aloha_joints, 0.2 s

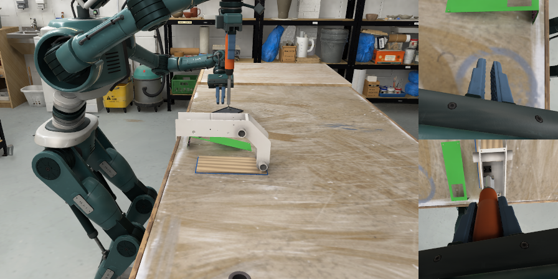R joints 119 20 -98 70 -65 102 41, 511 -107 377, 0 0 -100, 16 -99 0, 29. L joints 41 51 -34 87 -79 86 -74, 482 241 122, -1 -68 -73, -100 7 -6, 9. Torso joints 357. Base. Camera 487 -1218 560, -3 92 -39, 100 4 0
[0.713, 0.885, -0.597, 1.519, -1.386, 1.497, -1.299, 0.09, 2.085, 0.358, -1.714, 1.220, -1.130, 1.777, 0.713, 0.26, 0.357, 0.000, 0.000, 0.000]

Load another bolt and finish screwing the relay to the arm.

[0.799, 0.907, -0.651, 1.418, -1.490, 1.573, -1.386, 0.09, 2.049, 0.394, -1.746, 1.278, -1.150, 1.715, 0.854, 0.00, 0.357, 0.000, 0.000, 0.000]
